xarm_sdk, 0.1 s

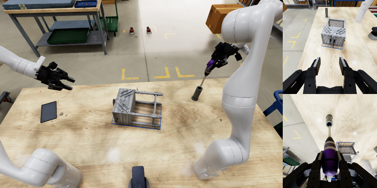R 516 -438 313, 7 39 -92, -98 18 0, 33. L 471 347 264, 0 -78 -62, -100 0 0, 50. Camera -84 -5 821, 63 -4 -77, -7 -100 0
right.set_servo_cartesian([516.1, -438.3, 313.3, 179.8, 23.1, -100.3])
right.set_gripper_position(326)
left.set_servo_cartesian([471.3, 347.0, 264.1, 179.9, -51.7, -90.0])
left.set_gripper_position(498)

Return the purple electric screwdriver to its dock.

right.set_servo_cartesian([516.0, -438.9, 310.8, 179.9, 23.1, -100.3])
right.set_gripper_position(217)
left.set_servo_cartesian([471.3, 347.0, 264.1, 179.9, -51.8, -90.0])
